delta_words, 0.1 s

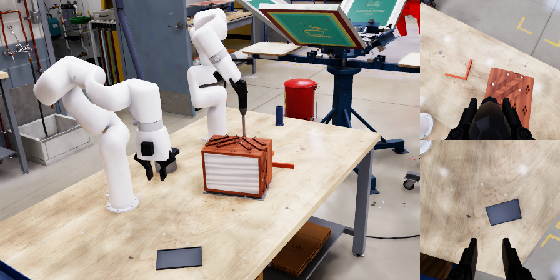R -209 617 1229, 0 100 0, 97 0 -23, 34. L 90 505 1673, 50 86 -6, -13 1 -99, 34. Camera 907, -3 39 92, 100 7 0

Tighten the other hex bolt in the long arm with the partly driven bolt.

L right 0 tipaway 0 close 34
